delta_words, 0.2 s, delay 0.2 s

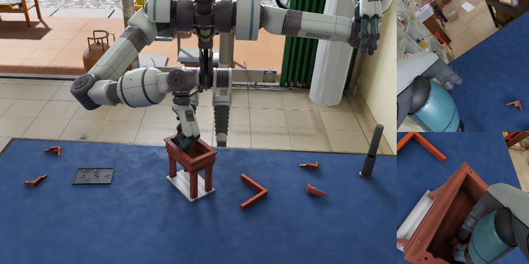R -67 877 1224, -37 93 8, 47 26 -84, 3, tips 23 41 153, 24 73 155, 9 56 78. L 551 504 1326, 1 100 0, 7 -1 100, 119, tips 21 14 152, 30 -130 154, 6 -130 154. Base. Camera 1803, 0 55 83, 100 0 0

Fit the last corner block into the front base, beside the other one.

R up 8 tipaway 0 close 1t501501500i500501500m500500501 L right 0 B500500500
